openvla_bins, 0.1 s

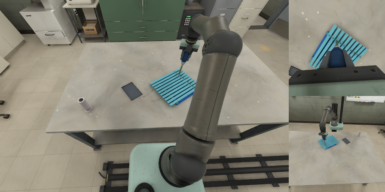R 281 -263 782, -1 57 82, 96 23 -15, 33. Base. Camera 670, 0 -57 -82

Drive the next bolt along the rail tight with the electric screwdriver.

128 128 128 128 128 128 55 128 128 128
